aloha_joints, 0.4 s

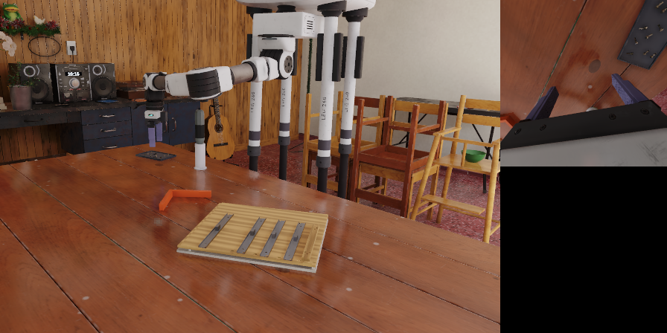R joints 3 82 96 113 -80 -88 -57, 461 -392 105, 1 0 -100, -86 -50 -1, 101. Torso joints 680. Base. Camera 1597 730 439, -82 -50 -27, -53 85 2
[0.061, 1.430, 1.668, 1.977, -1.400, -1.543, -1.003, 0.92, 0.680, 0.000, 0.000, 0.000]

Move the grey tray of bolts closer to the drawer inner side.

[0.278, 1.429, 1.658, 1.936, -1.410, -1.541, -0.816, 0.99, 0.682, 0.000, 0.000, 0.000]
